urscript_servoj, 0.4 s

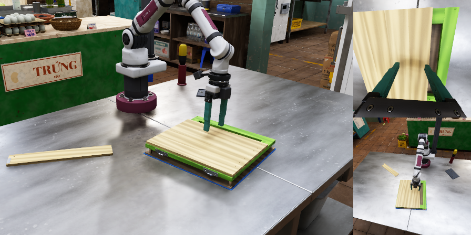R joints 2 43 91 -20 54 -14, 452 -35 77, 1 -7 -100, -2 100 -7, 67. Camera 1113 -875 559, -65 65 -40, 70 71 2
servoj([0.0386, 0.7461, 1.5805, -0.3524, 0.9403, -0.2409])
rq_move(43)

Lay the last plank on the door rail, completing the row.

servoj([0.2426, 0.6327, 1.7443, -0.3248, 0.9067, -0.0391])
rq_move(14)
